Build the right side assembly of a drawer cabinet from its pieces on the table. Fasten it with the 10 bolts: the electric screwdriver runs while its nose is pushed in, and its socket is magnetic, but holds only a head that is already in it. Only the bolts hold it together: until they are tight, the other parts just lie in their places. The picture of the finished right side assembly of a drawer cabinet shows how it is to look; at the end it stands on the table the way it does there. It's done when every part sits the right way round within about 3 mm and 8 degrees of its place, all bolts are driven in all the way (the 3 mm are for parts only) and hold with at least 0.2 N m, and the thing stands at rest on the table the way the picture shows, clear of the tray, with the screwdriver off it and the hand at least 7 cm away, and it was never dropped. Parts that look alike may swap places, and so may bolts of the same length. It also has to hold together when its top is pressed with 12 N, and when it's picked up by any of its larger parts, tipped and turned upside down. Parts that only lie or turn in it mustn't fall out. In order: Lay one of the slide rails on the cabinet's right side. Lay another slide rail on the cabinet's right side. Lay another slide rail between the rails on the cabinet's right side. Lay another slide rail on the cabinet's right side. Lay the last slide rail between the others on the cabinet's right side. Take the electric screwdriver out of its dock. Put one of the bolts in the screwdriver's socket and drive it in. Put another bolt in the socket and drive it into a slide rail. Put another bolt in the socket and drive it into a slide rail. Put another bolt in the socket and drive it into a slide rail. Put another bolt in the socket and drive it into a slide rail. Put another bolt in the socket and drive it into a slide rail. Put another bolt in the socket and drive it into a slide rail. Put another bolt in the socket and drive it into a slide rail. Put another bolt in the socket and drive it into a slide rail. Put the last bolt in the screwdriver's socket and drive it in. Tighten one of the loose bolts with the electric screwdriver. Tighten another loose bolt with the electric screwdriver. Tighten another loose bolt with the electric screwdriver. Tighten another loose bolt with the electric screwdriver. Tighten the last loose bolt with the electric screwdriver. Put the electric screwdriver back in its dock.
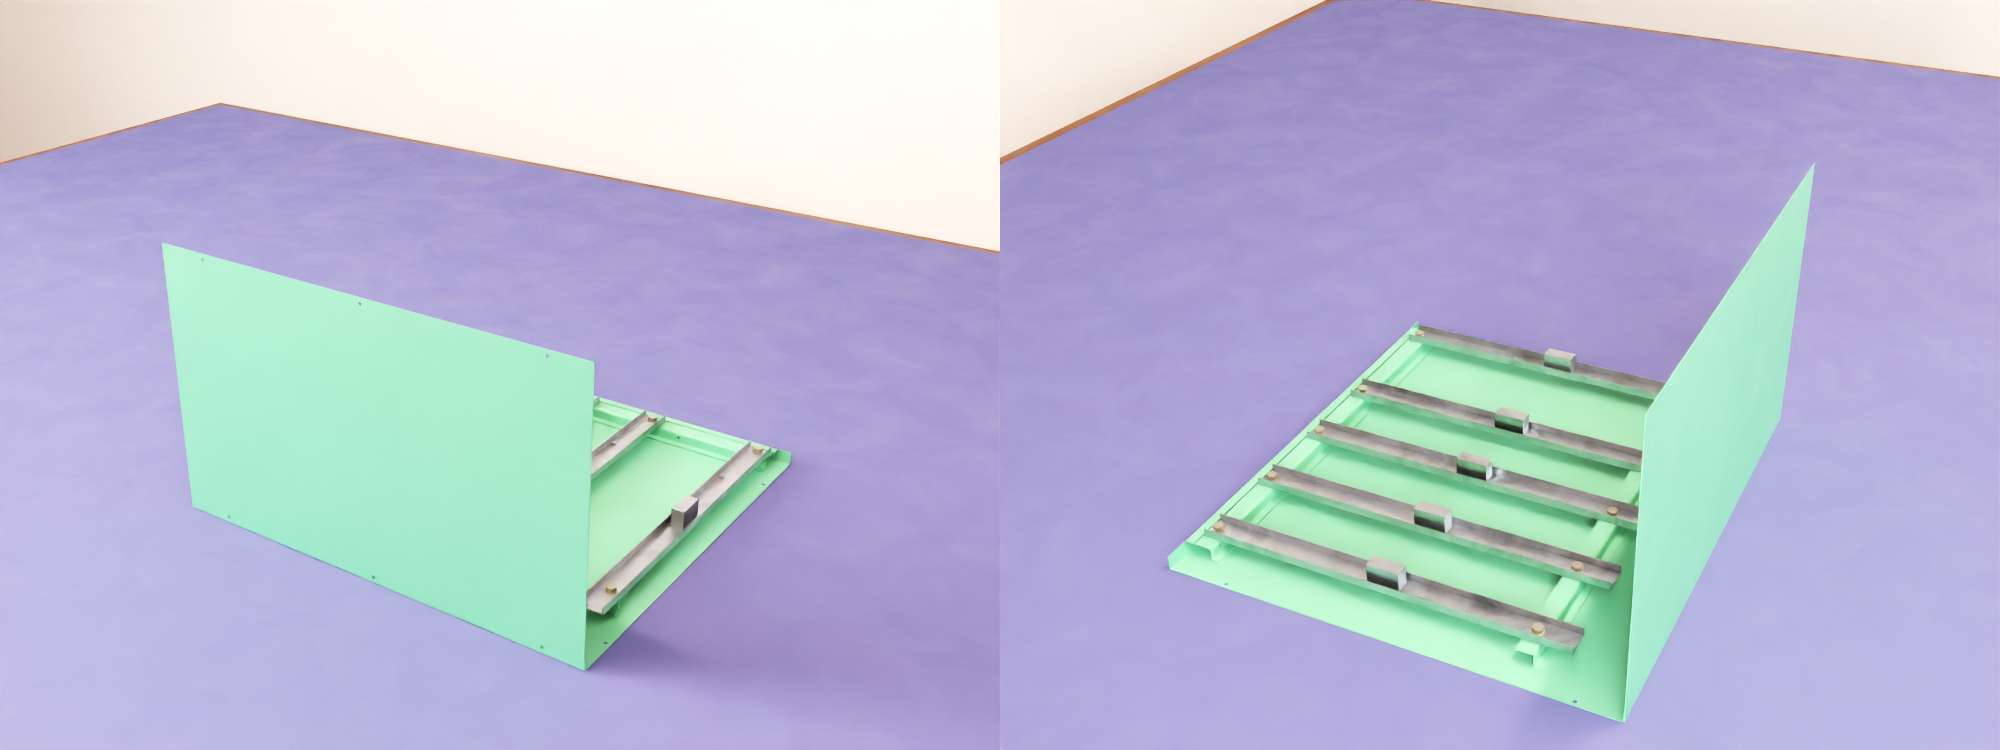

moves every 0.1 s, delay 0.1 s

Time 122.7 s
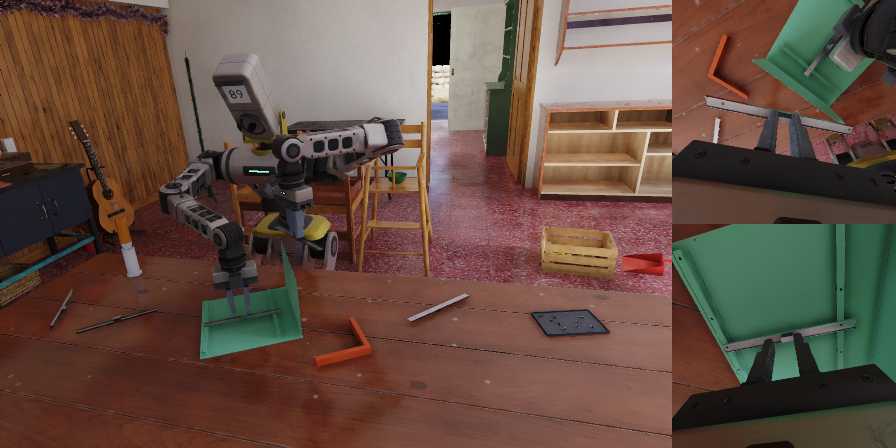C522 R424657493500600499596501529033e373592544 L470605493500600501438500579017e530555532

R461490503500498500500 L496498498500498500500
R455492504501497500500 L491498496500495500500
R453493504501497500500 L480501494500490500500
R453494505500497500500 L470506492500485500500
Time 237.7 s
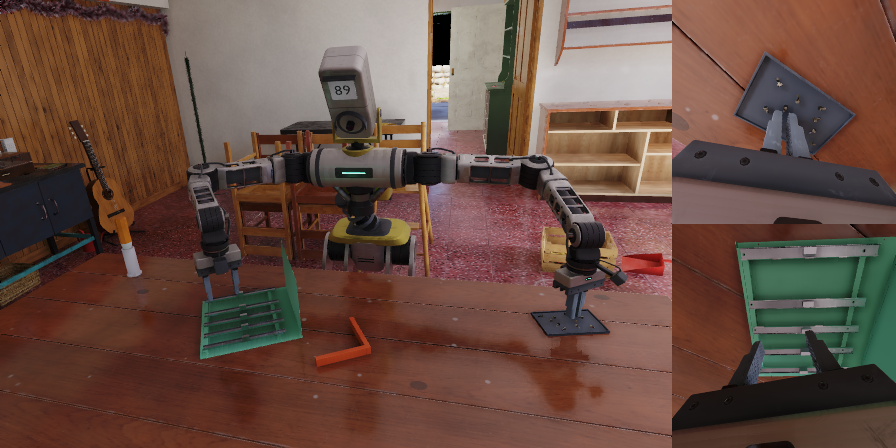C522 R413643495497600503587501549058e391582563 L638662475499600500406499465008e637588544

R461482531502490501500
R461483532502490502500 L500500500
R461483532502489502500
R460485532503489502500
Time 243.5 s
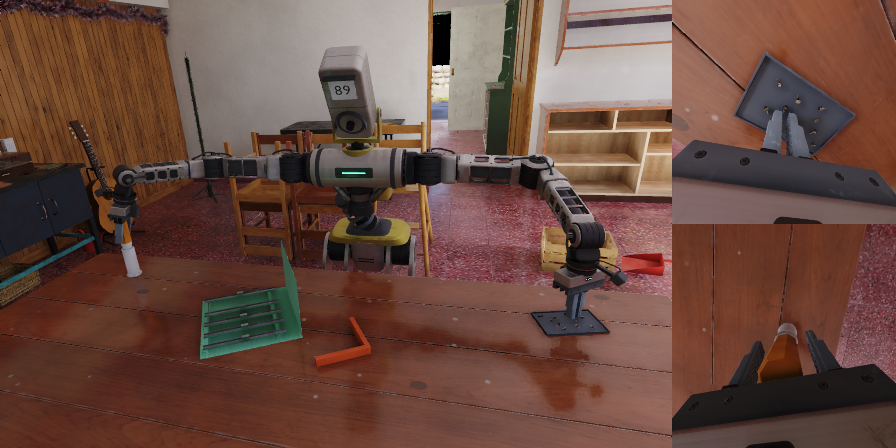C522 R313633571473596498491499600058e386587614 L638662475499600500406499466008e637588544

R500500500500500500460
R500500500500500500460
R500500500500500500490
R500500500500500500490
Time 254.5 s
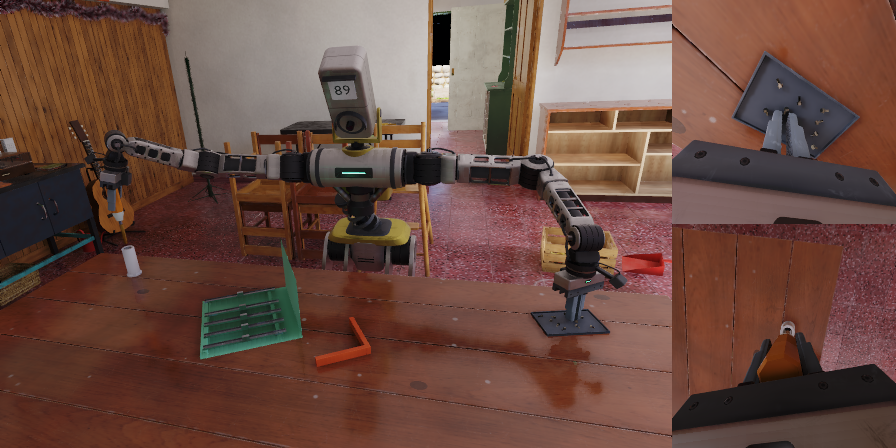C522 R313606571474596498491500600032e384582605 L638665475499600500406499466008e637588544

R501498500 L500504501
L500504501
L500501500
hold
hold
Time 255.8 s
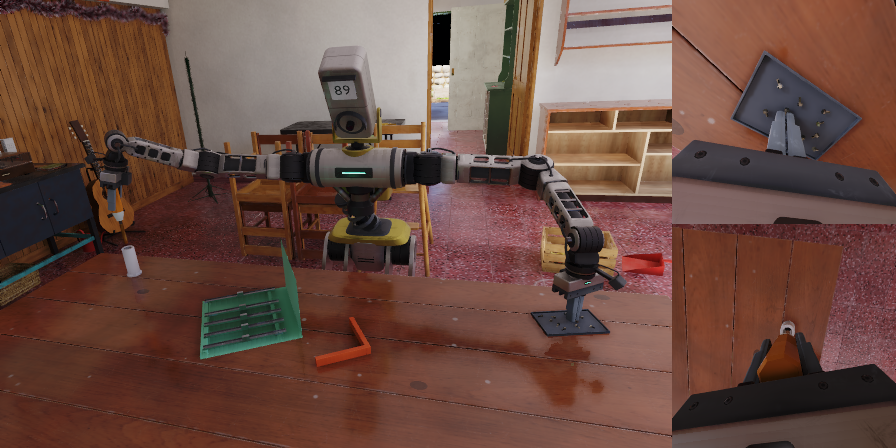C522 R313606571474596498491500600032e384582605 L638665475500600500406500466001e637588543

hold
hold
hold
hold
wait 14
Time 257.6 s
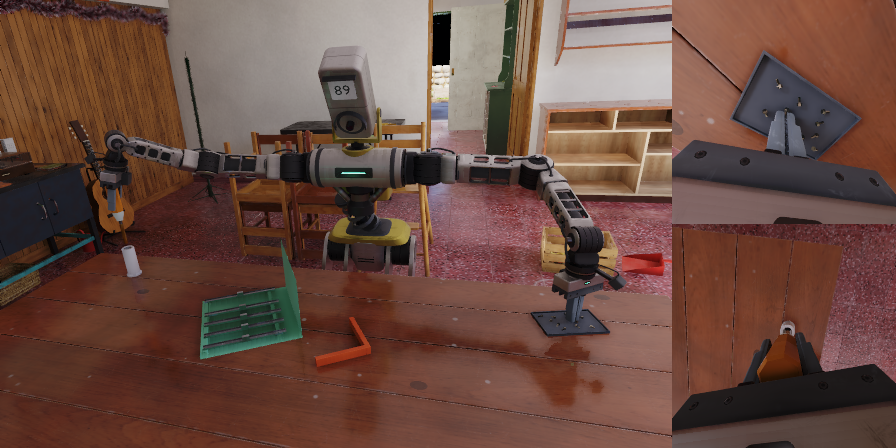C522 R313606571474596498491500600032e384582605 L638665475500600500406500466002e637588543

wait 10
L501498500
L501493500
L495487500500502500500
R500499500 L485482501500506500500
L473481503500512500500
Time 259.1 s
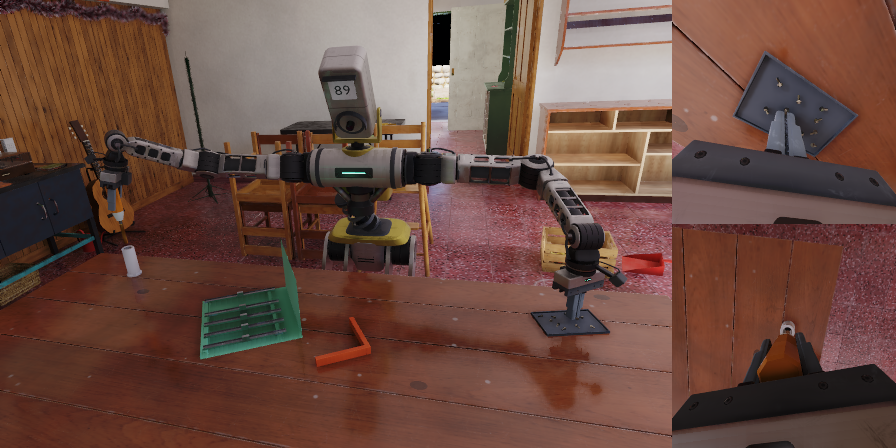C522 R313606571474596498491499600032e384582605 L638662475500600500406500467002e637588544

L462484505500521500500
L455489507500527500500
L452492507500531501500
L452494507501532501500
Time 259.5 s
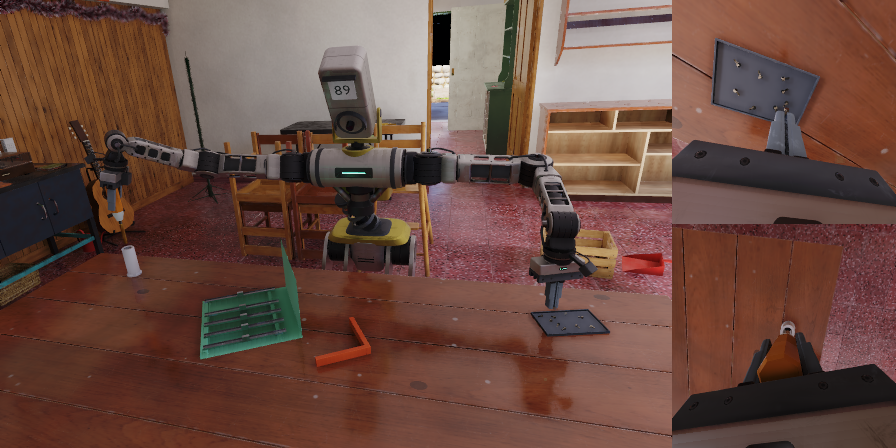C522 R313606571474596498491500600032e384582605 L620655477500600500400500500002e638588546

L452495507501532500500
L451497507500532500500
L451497506500532501500
L451498506501532501500
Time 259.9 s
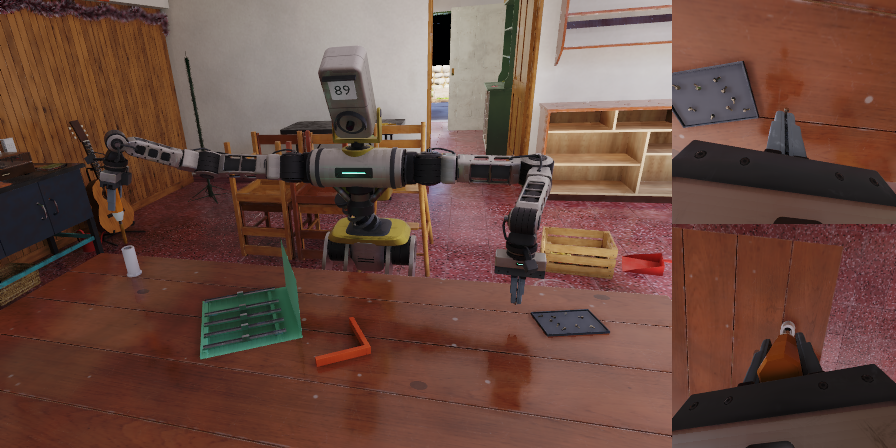C522 R313606571474596498491499600032e384582605 L602653480500600500409500541002e636587542

L451499507501532500500
L451499507500532500500e488494474
Re500500500 L452498507500532501500
L452498507500532501500e483494471
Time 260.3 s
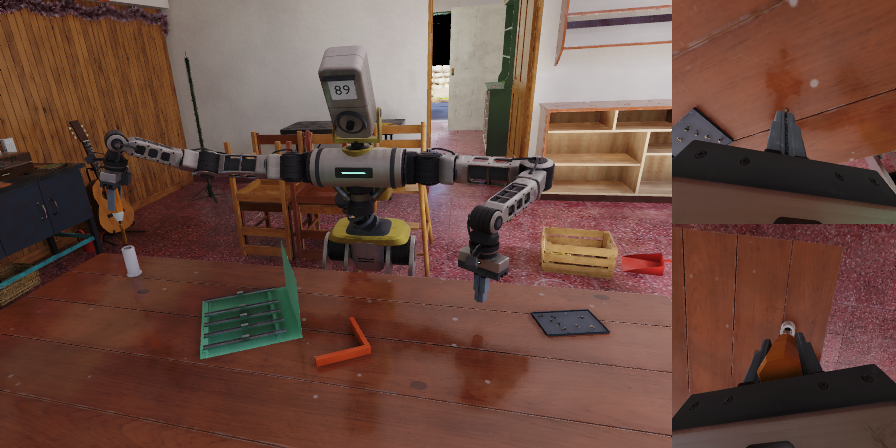C522 R313606571473596498491499600032e385582605 L578652483500600501444500583002e630586529

Re500502499 L452499506500532501500
L451499506499531502500e477493469
Re500503498 L451501507500531506500
L448499507500532514500e483498481
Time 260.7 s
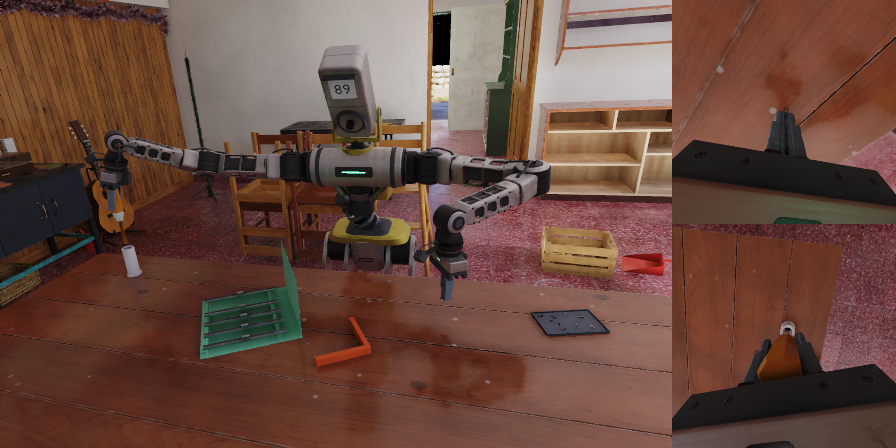C522 R313606571474596498491499600032e385582605 L560652486499600501482499598002e623585519

Re500502499 L446501509503532522500
L445499510506531528500
L446499512510531530500
L446496513513530530500
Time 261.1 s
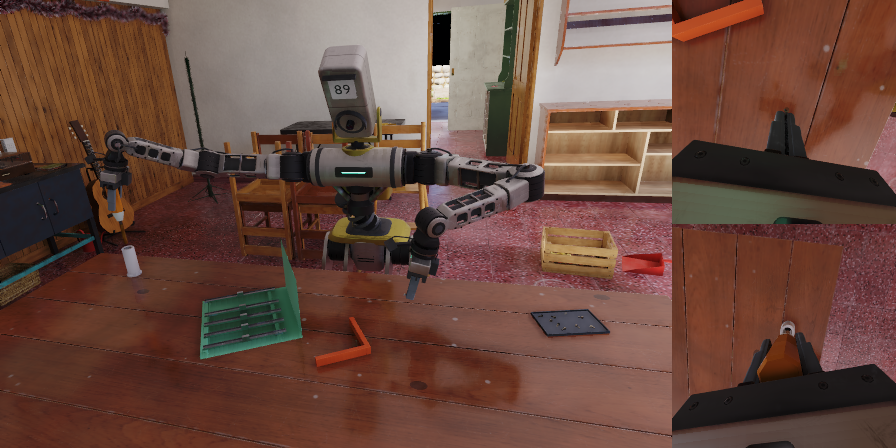C522 R313606571474596498491499600032e384582605 L534652490469594514536498593002e615589510

L447497514517528529500e469523478
L448496513520523528500
L450495511521515526500
L454494510521507524500
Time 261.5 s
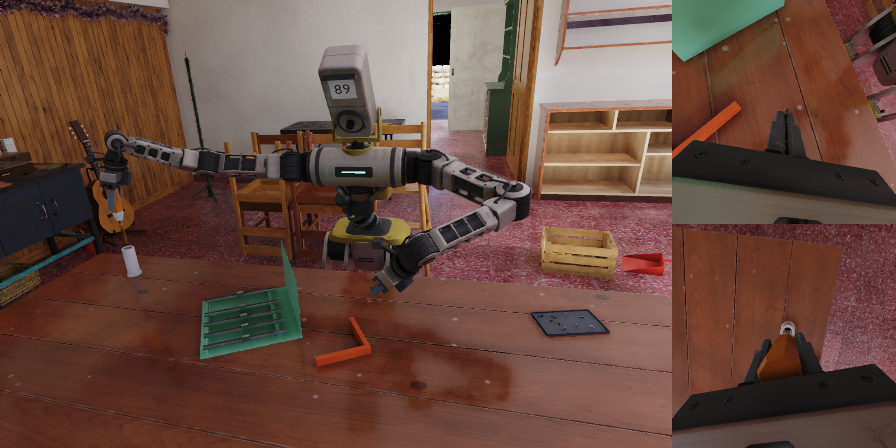C522 R313606571474596498491500600032e385582605 L511650496447566553569498572002e600601502

L461494508521502522500
L471494505519500519500
L482496503513499514500
L491497502507499508500
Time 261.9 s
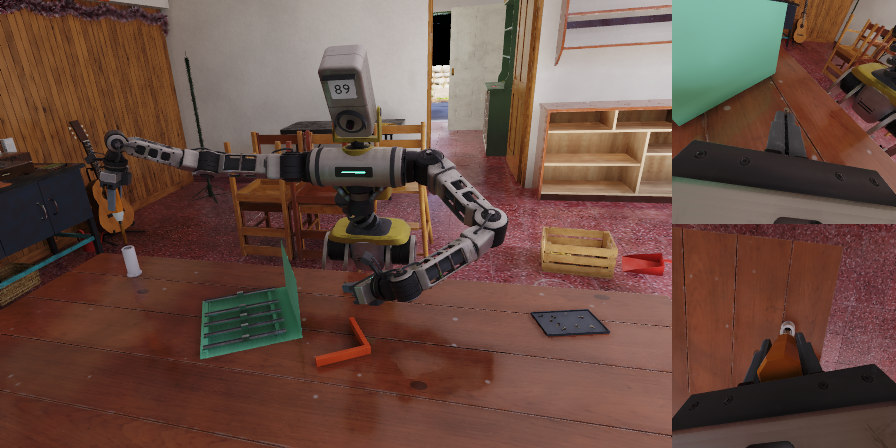C522 R313606571474596498491499600032e385582605 L497648499435533568572499569002e591612501

L496499501503500503500
hold
hold
hold
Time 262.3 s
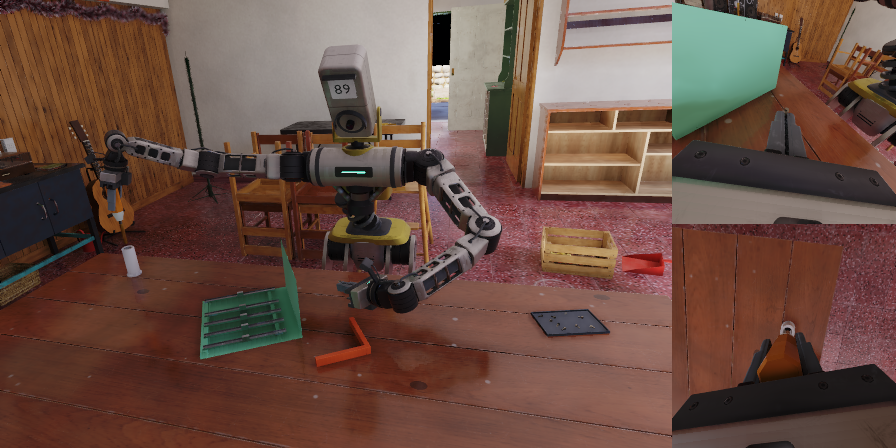C522 R313606571474596498491500600032e385582605 L494647500433524570572500569002e588615502

hold
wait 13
R501496500500502500500
R502491499500504500500
R506483495500508500500
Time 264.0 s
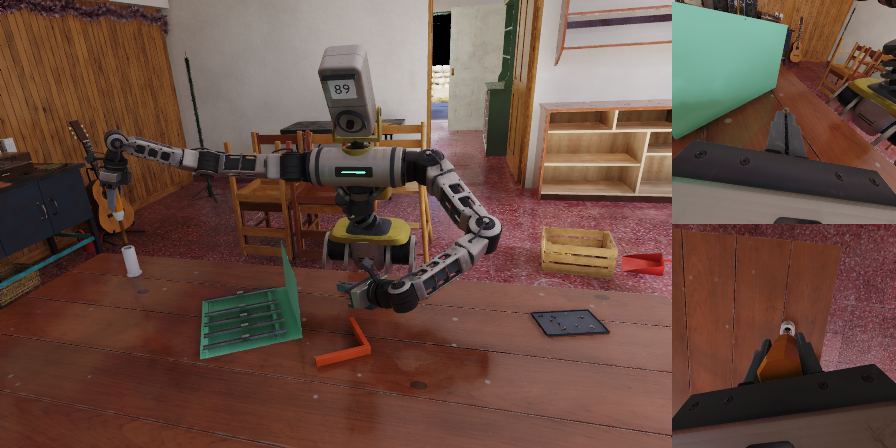C522 R313604571474596499494500600032e384582604 L494647500433524570572500569002e588615502

R512476489500513500500
R519475483500515500500
R524479480500514500500
R525482479500513500500
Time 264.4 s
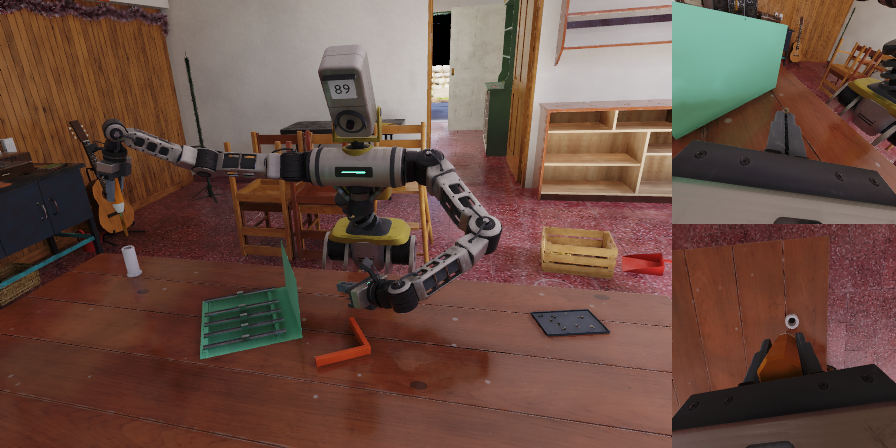C522 R321595565474596504514500599032e384579599 L494647500433524570572500569002e588615502

R522487482500511500500e501489498
R519490485500509500500e502485503
R517493489500508500500e503485504
R516493488500507500500e503487501
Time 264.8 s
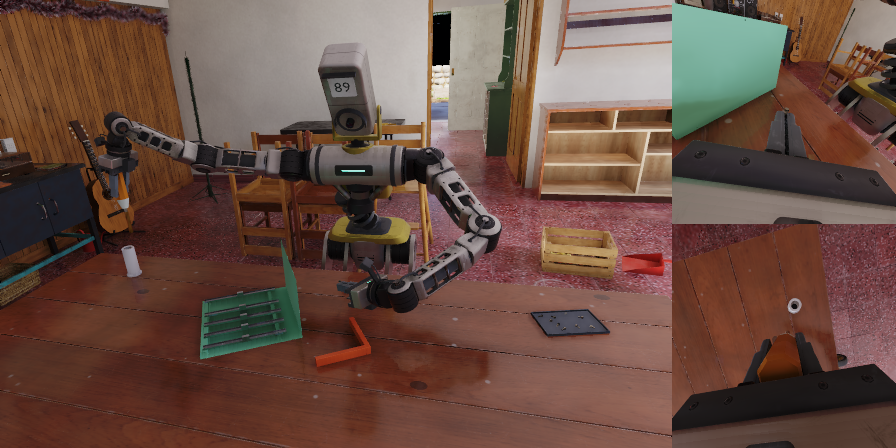C522 R329591558474596508528500596032e385574599 L494647500433524570572500569002e588615502

R520491486500509500500e504484500
R528489480500512500500e505478498
R535490477500515500500e507475496
R540490475500517500500e508474493 Le500497498
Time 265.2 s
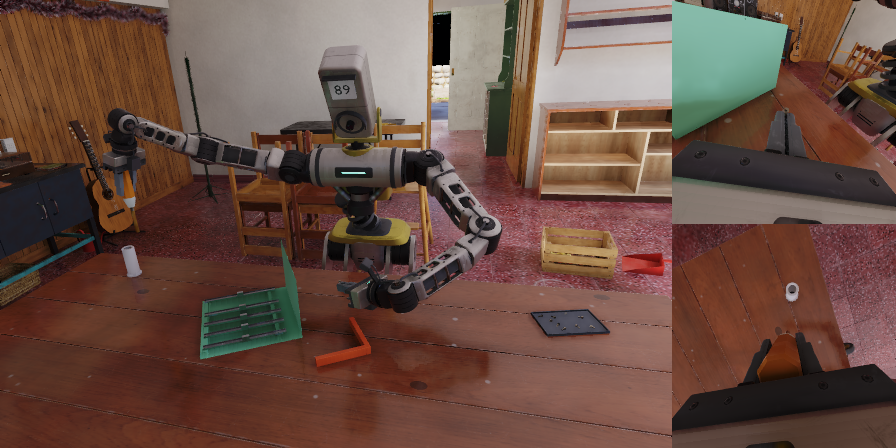C522 R338588551475596511542500591032e386569599 L494647500433524570572500569002e588616501

R541491476499518499500e508475491
R542491476499518499500e509475488
R543493476500518500500e510477486
R545494476500518500500e510479484
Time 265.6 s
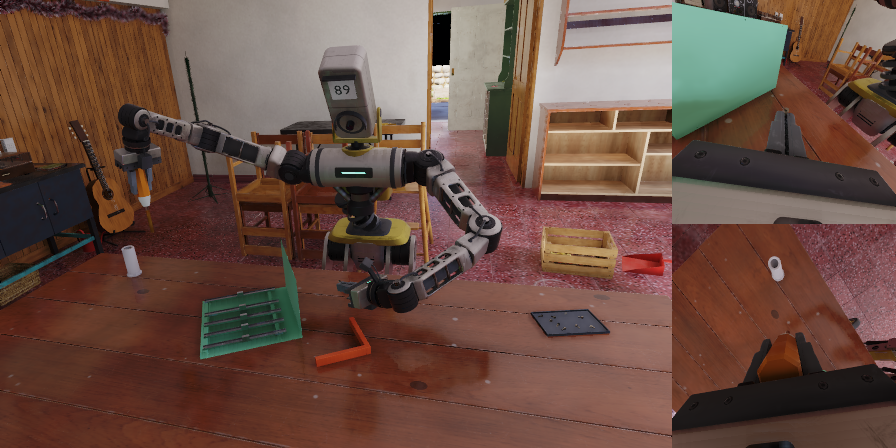C522 R356584540479596517564500577032e389558595 L494647500433524570572500569002e588615501

R546494476500518499500
R546495477500518499500e511482482
R547497477500518500500
R548497478499518500500
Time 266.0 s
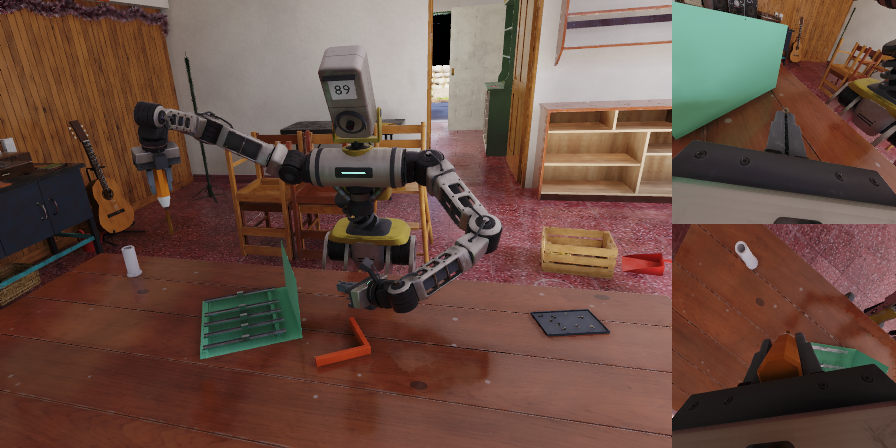C522 R378582529485596522584500554032e395548586 L494647500433524570572500569002e588615501

R548497479499518500500
R548497480500518499500e515486481
R548498481500518499500
R548499482500518500500
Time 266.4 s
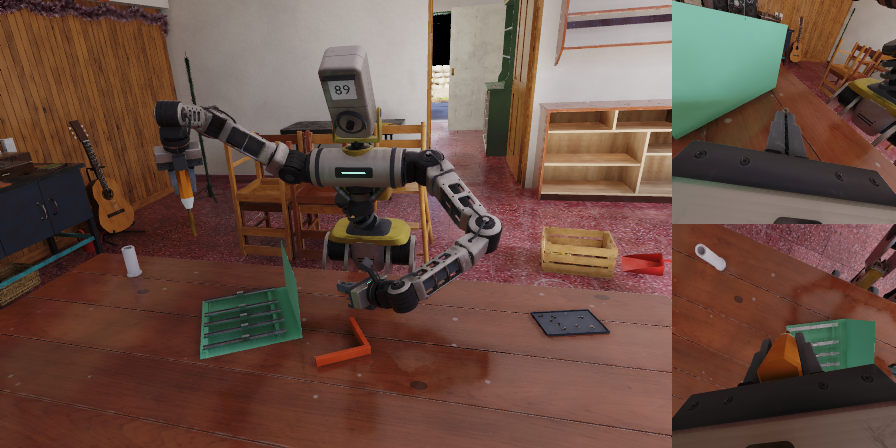C522 R396582522491596525595500532032e399543580 L494647500433524570572500569002e588615501

R549500482499517500500
R550501483499517499500e518488482
R550502483500518499500
R550502485500518500500
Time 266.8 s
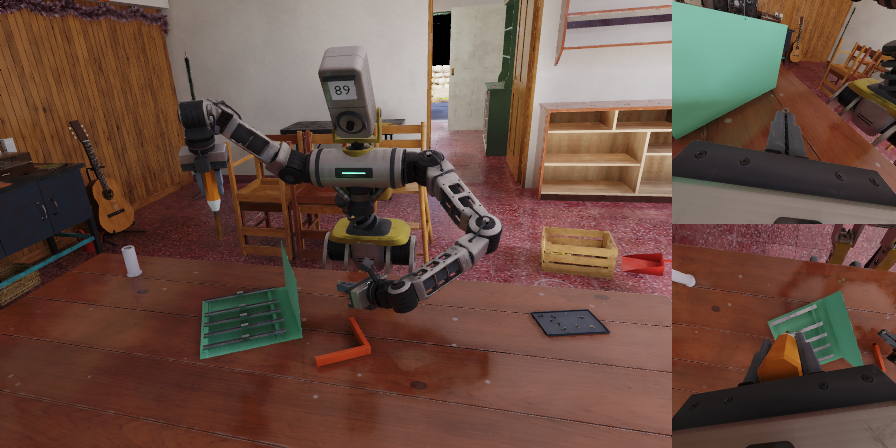C522 R420582514499597526600500503032e408537570 L494647500433524570572500569002e588615501

R550502486499518500500
R550502487499518499500
R550504488500518499500e511501482
R550505488500518499500
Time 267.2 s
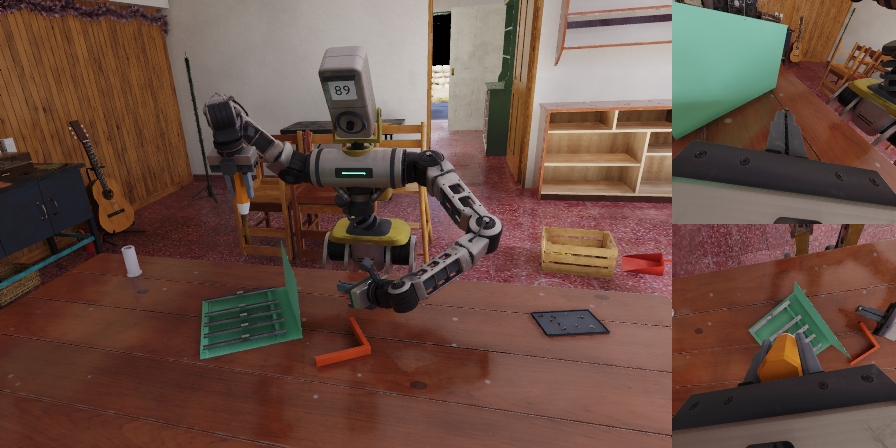C522 R438583509505597525598501479032e414534565 L494647500433524570572500569002e588615501

R549506488499518499500
R550507490499517499500
R550508492500517500500
R550511493500518500500e517500485
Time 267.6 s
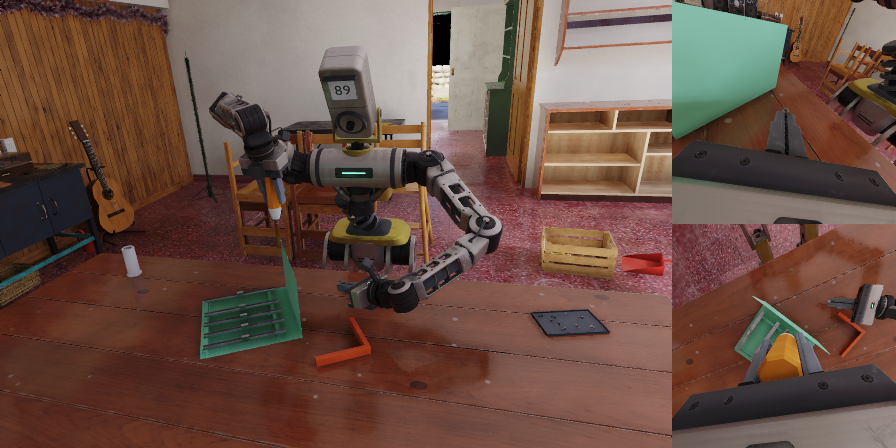C522 R459587504512597523589500455032e421534558 L494647500433524570572500569002e588615501

R550511493499518499500
R548513494499518499500
R548517495500518499500
R544521496500518499500
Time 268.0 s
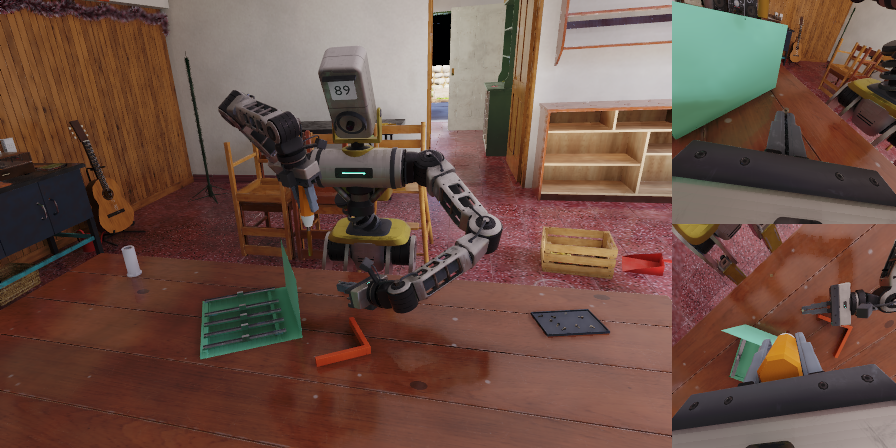C522 R480593502517597519574500432032e429533552 L494647500433524570572500569002e588615501

R538523497500517499500
R527524498500515500500
R517524498499511500500
R508518499499506500500
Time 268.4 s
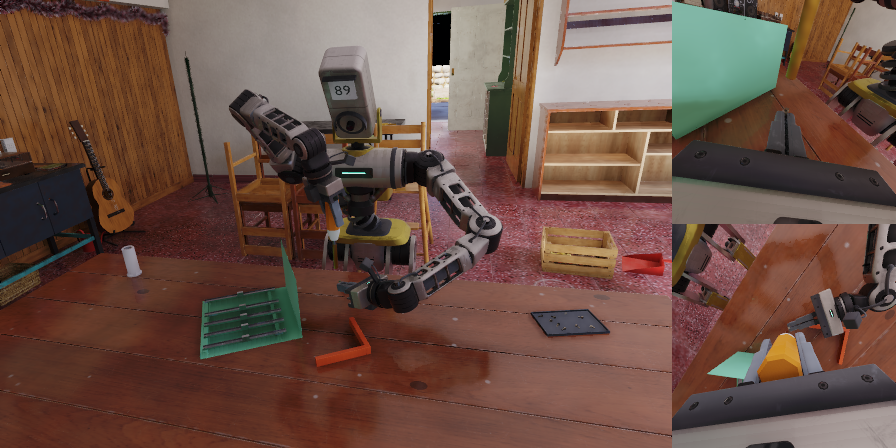C522 R495603501522597514556500417032e438533547 L494647500433524570572500569002e588615501

R502510500500503499500
R500504500
R500501500500500500500
R500499500
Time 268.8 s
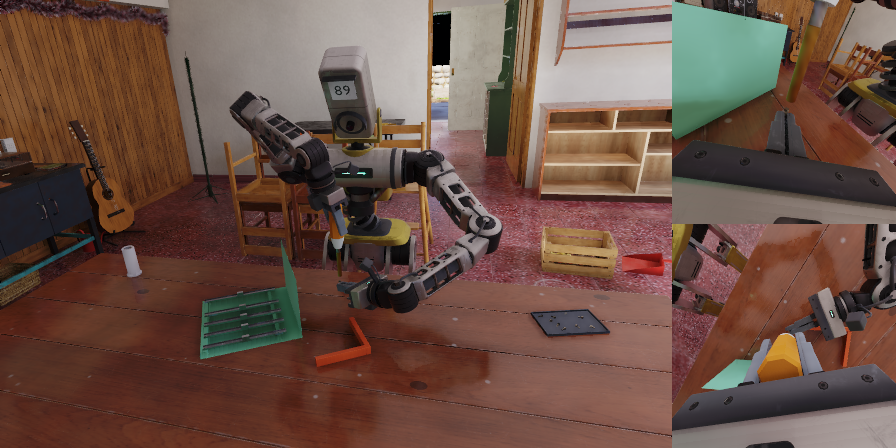C522 R496608501523596513552499415032e438534546 L494647500433524570572500569002e588615501

hold
hold
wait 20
R500500500
R500501500
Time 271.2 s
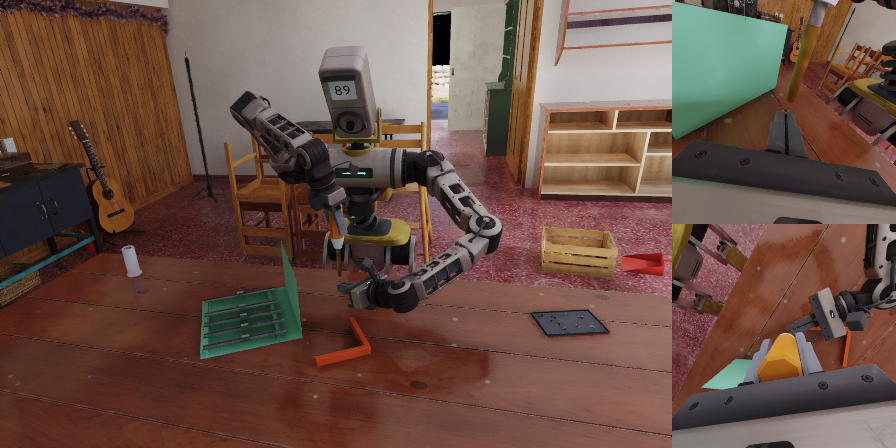C522 R496608500523597513552499415032e439534546 L494647500433524570572500569002e588615501

R499502501
hold
R500501500
hold
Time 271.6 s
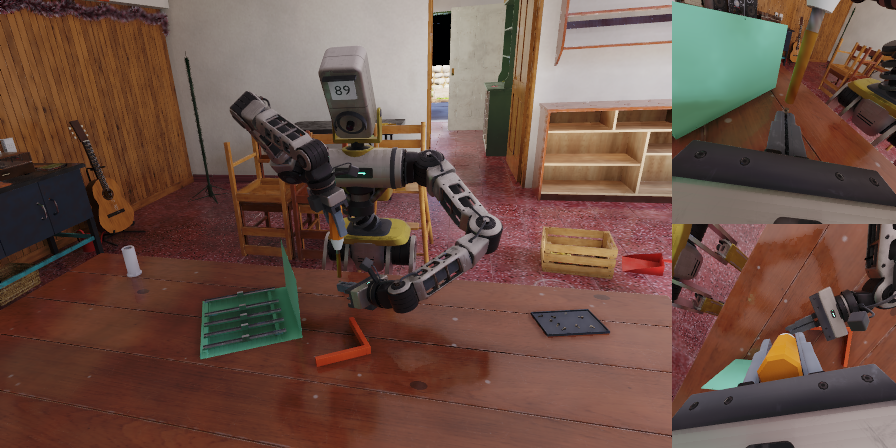C522 R496609501523597513552499415032e438534546 L494647500433524570572500569002e588615501

R500501500
R499501500
R499501500
R500501500
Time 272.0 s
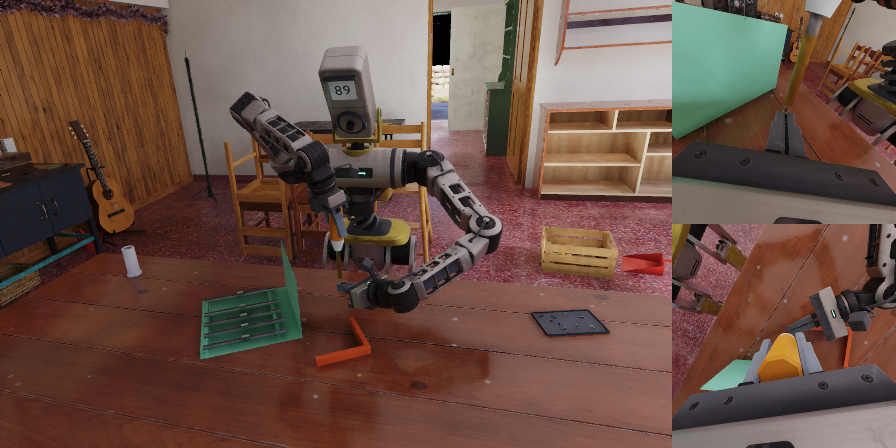C522 R496610501523597513552499415032e438534546 L494647500433524570572500569002e588615501

R500501501
R500501501
hold
R499501500
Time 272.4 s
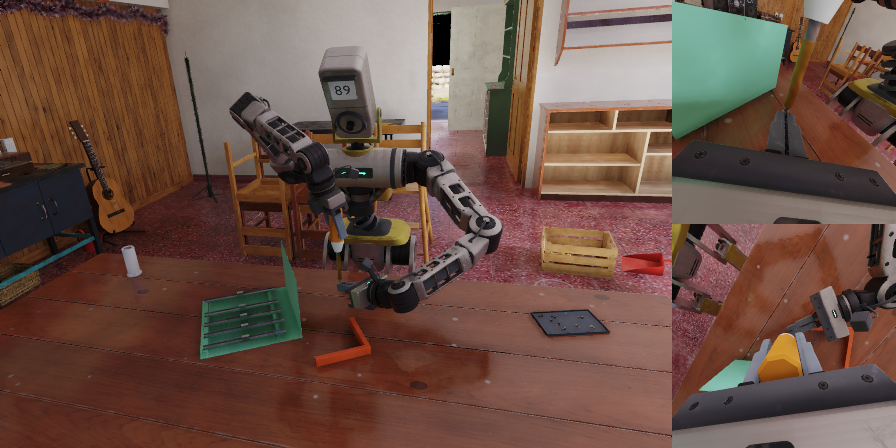C522 R496610501523597513552499415032e438534545 L494647500433524570572500569002e588615501

hold
R500501500
hold
R500501500
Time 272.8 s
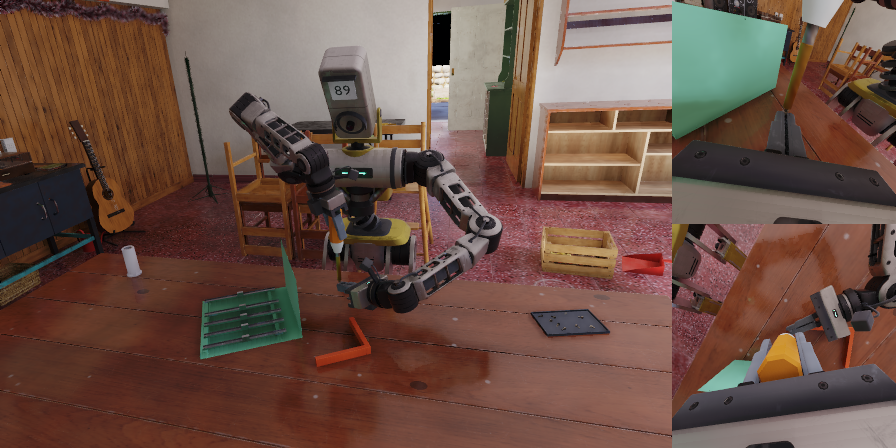C522 R496611501523597513552499415032e438534545 L494647500433524570572500569002e588615501

R499501500
R499501500
R500501500
hold
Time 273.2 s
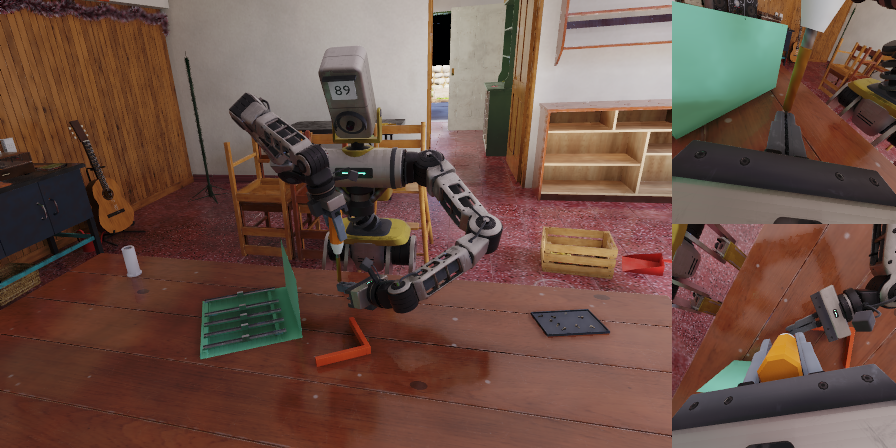C522 R496612501523596513552499415032e438535545 L494647500433524570572500570002e588615501

R500501501
R499501501
R500499500 L500499500500500500500
hold
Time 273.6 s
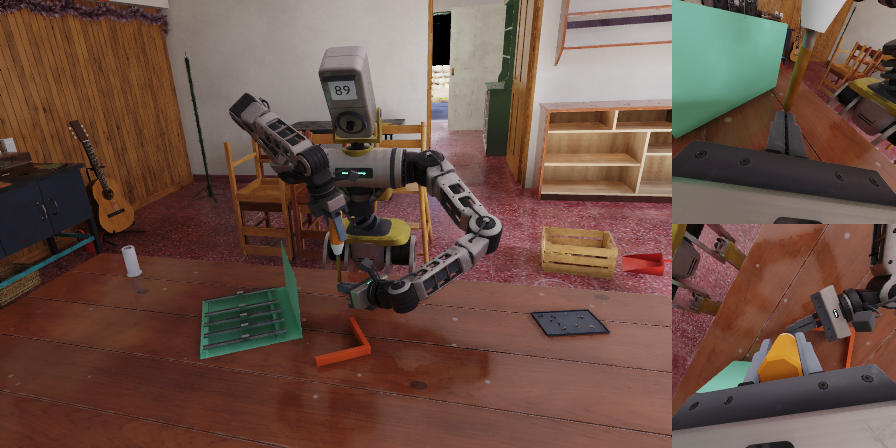C522 R496612501523596513552499415032e438535545 L494648500433524570572500570002e588615501

hold
hold
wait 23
R499500500
hold
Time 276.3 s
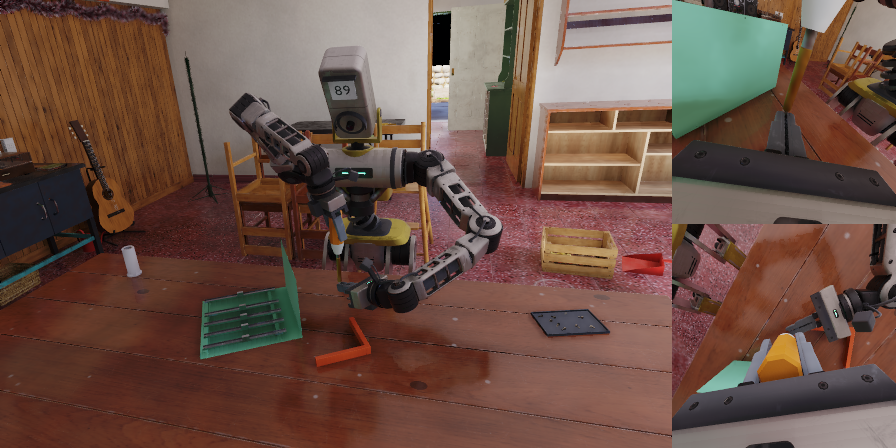C522 R496612501523596513552499415032e438535545 L494647500433524570572500570002e588615501

hold
R499500500
hold
hold
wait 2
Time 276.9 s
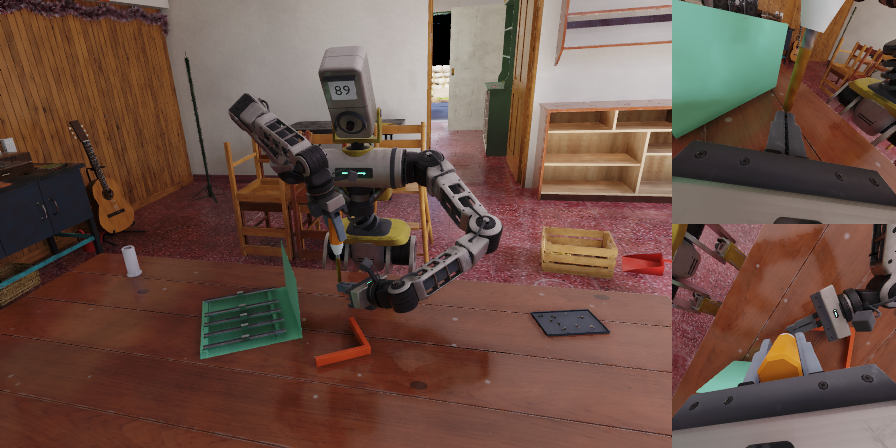C522 R496612501523596513552499415032e438535545 L494647500433525570572500570002e588615501

Re497503498
hold
hold
hold
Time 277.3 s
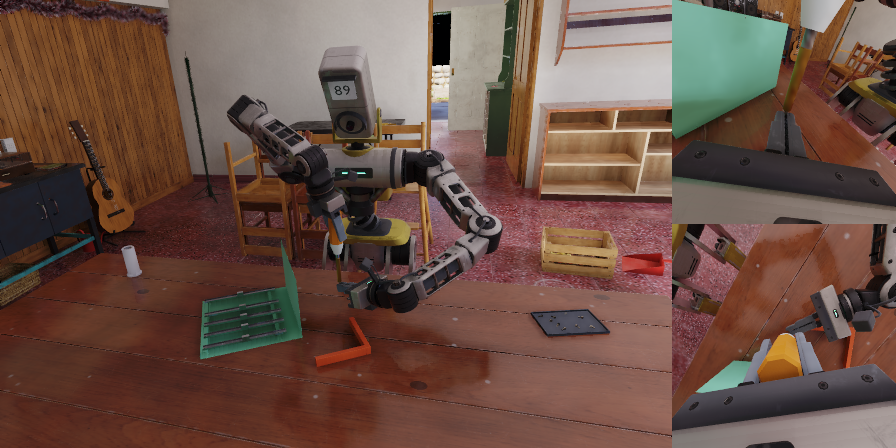C522 R496612501523596513552499415032e437536544 L494647500433525570572500570002e588615501

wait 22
R500502501
R501505501
R501506501
R500506500
R500505500
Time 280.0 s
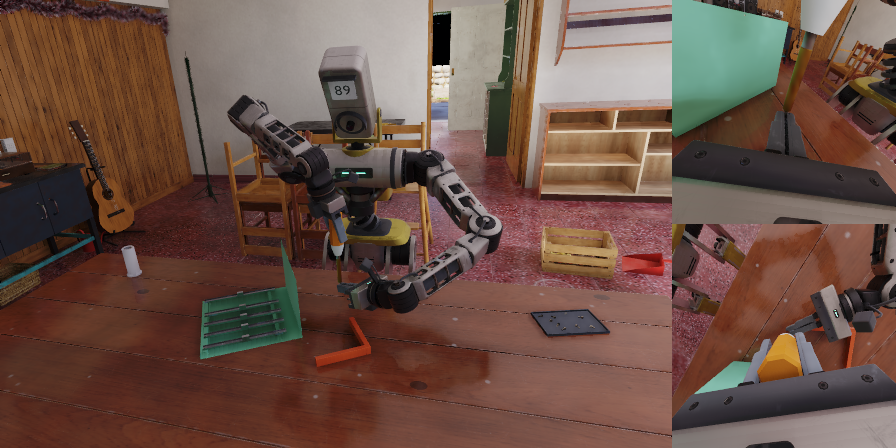C522 R496613501523596513552499415032e437536544 L494648500433525570572500569002e588615501

hold
hold
R501503500
R500500500
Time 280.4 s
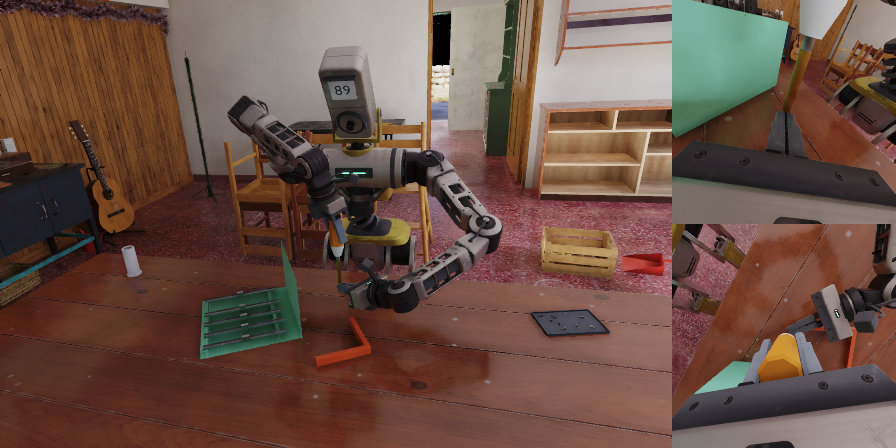C522 R496613501523596513552500415032e437536544 L494648500433525570572500570001e588615501

R500497500
R500497500
hold
hold
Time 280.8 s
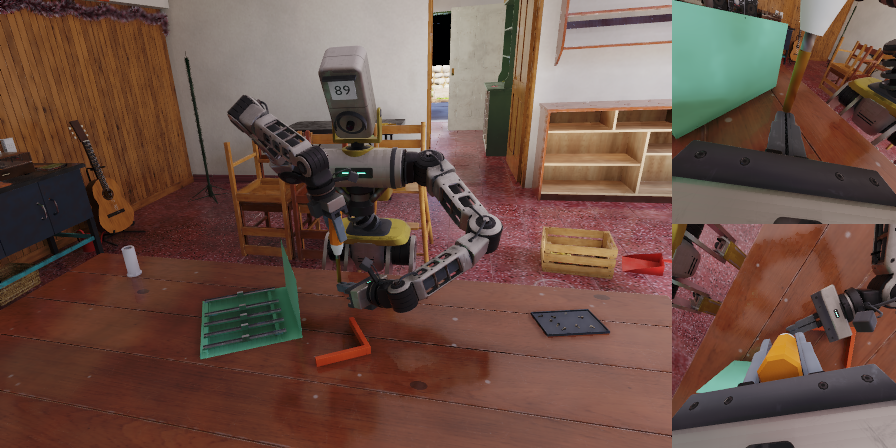C522 R496612501522597513552500415032e437536544 L494647500433525570572500569001e588615501

hold
hold
hold
hold
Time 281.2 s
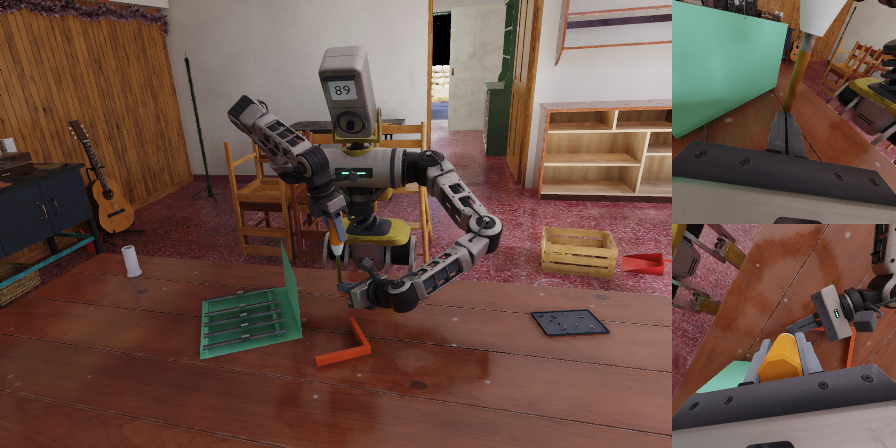C522 R496612501523597513552500415032e437536544 L494647500433525570572500569001e588615501

hold
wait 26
R500501501
R500504501
R500505500
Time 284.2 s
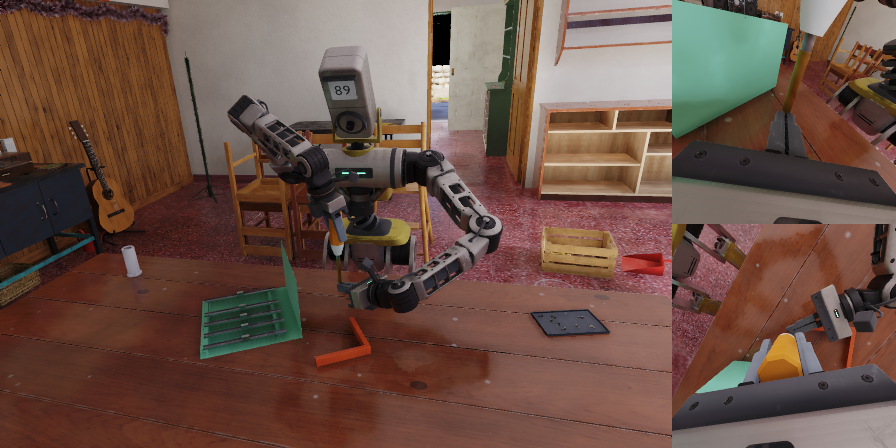C522 R496613501523597513552500415032e437536544 L494648500433525570572500569002e588615501

R499506500
R500506500
hold
hold
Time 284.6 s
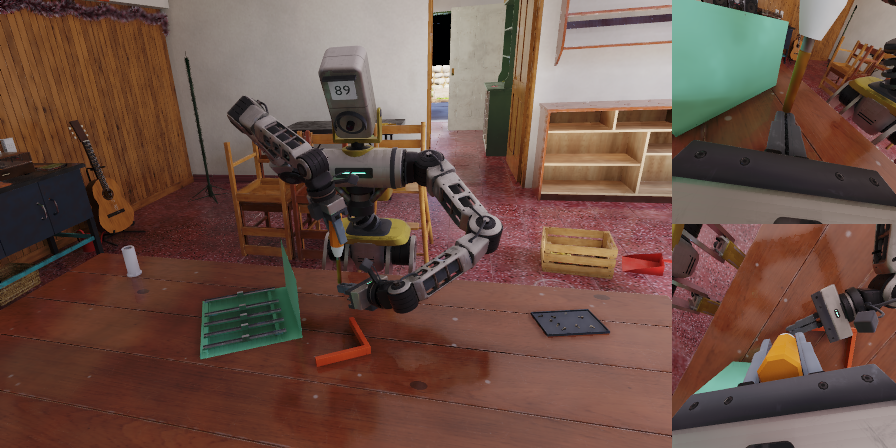C522 R496614501523596513552499415032e437536544 L494648500433525570572499570002e588615501

R501503500
R501500500
R500496500
R500496500
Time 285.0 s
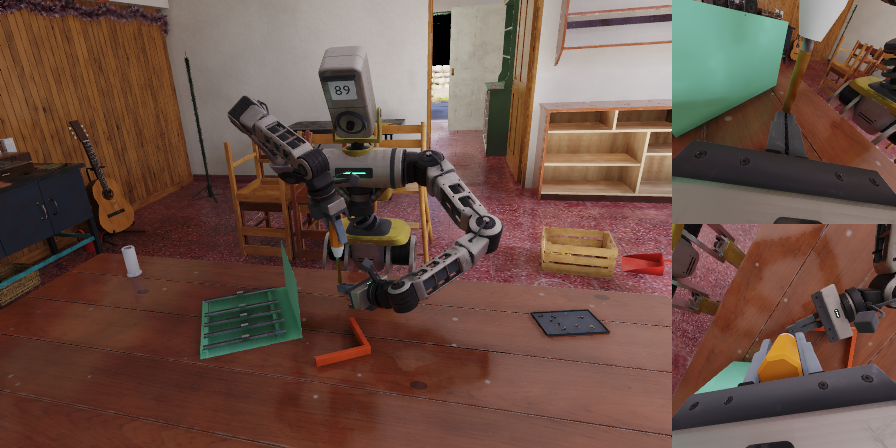C522 R496614501522597514552500415032e437536544 L494648500433525570572500570002e588615501

R500498501
hold
hold
R500500500
